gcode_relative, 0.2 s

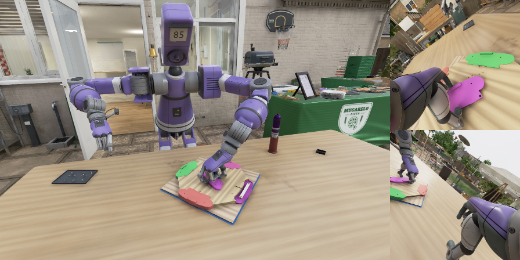R 427 -303 139, 24 9 -97, 91 32 25, 37, tips 15 11 114, 15 83 114, 6 44 74, -10 40 66. L 537 82 19, 0 1 -100, -22 98 1, 30, tips 16 -16 110, 16 -76 110, 6 -45 62, -10 -44 55. Base. Camera 1098 -88 464, -92 17 -36, 19 98 -3

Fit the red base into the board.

T1 G91 G1 X0.0 Y0.0 Z0.0 A0.0 B0.0 C0.0 S37.3
T2 G91 G1 X0.0 Y0.0 Z0.0 A0.0 B0.0 C0.0 S14.1
